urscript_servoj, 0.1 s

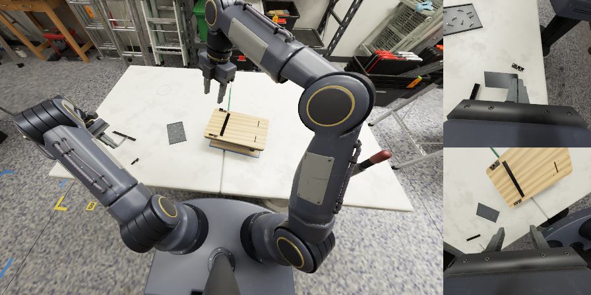R joints -34 43 11 52 -14 96 81, 468 78 348, -6 14 -99, -61 -79 -8, 54. L joints 42 44 -17 55 8 98 32, 364 549 105, -21 -50 -84, -98 12 17, 1. Torso joints 455. Base. Camera 42 9 694, 52 5 -85, 10 -100 0
servoj([-0.5970, 0.7540, 0.1973, 0.9139, -0.2508, 1.6697, 1.4131]) # right
rq_move(129) # right
servoj([0.7347, 0.7700, -0.2917, 0.9536, 0.1342, 1.7148, 0.5578]) # left
rq_move(253) # left
set_torso([0.455])
set_base([0.000, 0.000, 0.0000])

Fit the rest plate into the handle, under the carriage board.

servoj([-0.5433, 0.8687, 0.1963, 0.8155, -0.2116, 1.6937, 1.3830]) # right
servoj([0.6898, 0.7435, -0.2937, 1.0439, 0.2451, 1.7634, 0.7936]) # left
rq_move(254) # left
set_base([0.000, 0.000, -0.0001])
